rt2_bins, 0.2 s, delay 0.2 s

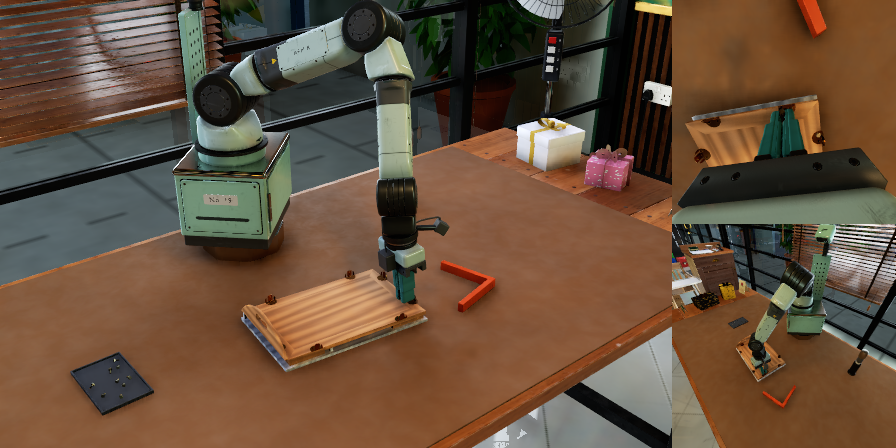R 407 -258 43, 8 7 -99, 62 -78 0, 6. Camera 485 -1601 875, -14 88 -45, 99 15 -2

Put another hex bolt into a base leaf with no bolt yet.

0 128 128 126 128 128 128 245
